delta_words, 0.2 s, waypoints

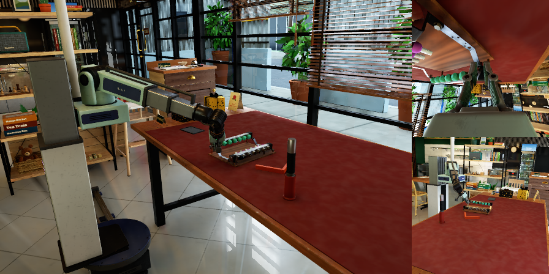R 32 535 1464, -2 80 60, -100 4 -8, 13. Base. Camera 593, -1 31 95, 100 4 0

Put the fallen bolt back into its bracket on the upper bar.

R tipnear 1 close 1 B500500500
